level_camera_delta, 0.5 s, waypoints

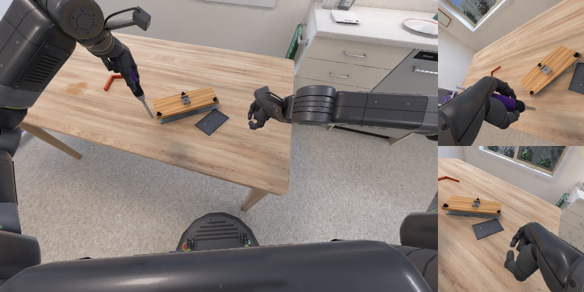R 105 383 335, -38 93 2, 3 -2 100, 1, tips 17 35 106, 18 59 107, 7 43 74, -10 40 66, -21 39 60. L -258 278 399, -4 100 -8, 28 -6 -96, 23, tips 15 -26 124, 24 -64 125, 6 -64 125, -10 -43 57, -22 -42 51. Base. Head -3 53. Camera 556, 0 85 53, 100 -1 0

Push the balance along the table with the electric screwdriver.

R499500500499500500499t500500500i500500500m500500500r500500500l500500500 L500500500500500500486t501477493i498511496m499511495r500499499l500500500 B500499500
